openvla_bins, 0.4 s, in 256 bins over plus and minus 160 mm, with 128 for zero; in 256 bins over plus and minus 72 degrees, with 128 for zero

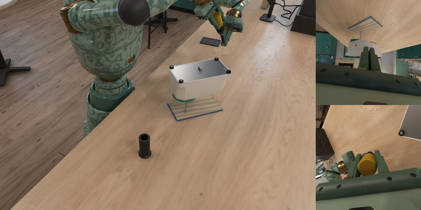R 248 -331 1073, 59 52 62, -59 80 -11, 32. L 301 -282 1216, -35 93 -15, 85 24 -46, 3. Base. Camera 786, 1 -75 -66

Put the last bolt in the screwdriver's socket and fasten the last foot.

129 129 131 128 128 128 49 128 128 128 128 128 128 1 128 128 128
